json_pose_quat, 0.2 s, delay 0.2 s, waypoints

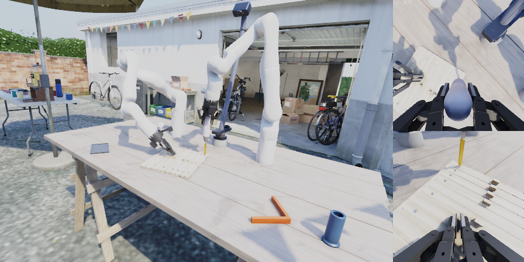R 379 -78 36, -49 52 -70, 67 74 8, 6. L 248 51 210, -23 -26 -94, -74 67 -1, 36. Camera 1170 656 466, -78 -57 -27, -60 80 6
{"right": {"position": [0.379, -0.078, 0.036], "rotation": [0.346, -0.319, -0.865, -0.176], "gripper": 0.006}, "left": {"position": [0.248, 0.051, 0.210], "rotation": [0.160, 0.400, -0.899, 0.076], "gripper": 0.036}}

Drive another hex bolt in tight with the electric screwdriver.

{"right": {"position": [0.379, -0.079, 0.029], "rotation": [0.342, -0.320, -0.866, -0.177], "gripper": 0.008}, "left": {"position": [0.248, 0.048, 0.212], "rotation": [0.156, 0.404, -0.898, 0.073], "gripper": 0.000}}
